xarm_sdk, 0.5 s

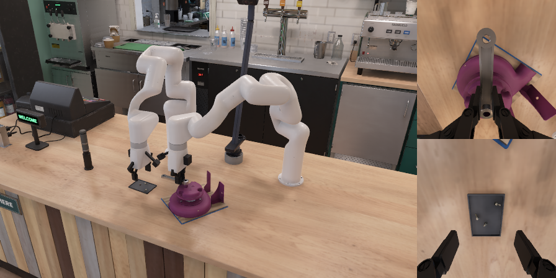R 432 -299 78, 0 0 -100, 100 -6 0, 89. L 459 -75 132, 1 2 -100, -100 5 -1, 17. Camera 1584 590 962, -81 -38 -44, -43 90 0
right.set_servo_cartesian([432.1, -299.1, 77.8, 179.9, 0.0, 86.3])
right.set_gripper_position(850)
left.set_servo_cartesian([459.4, -74.8, 131.7, -179.6, 1.2, -92.7])
left.set_gripper_position(166)

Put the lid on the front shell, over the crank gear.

right.set_servo_cartesian([432.1, -298.9, 77.8, 179.8, 0.0, 86.4])
left.set_servo_cartesian([461.7, -73.8, 128.8, -179.0, 1.2, -92.7])
left.set_gripper_position(0)
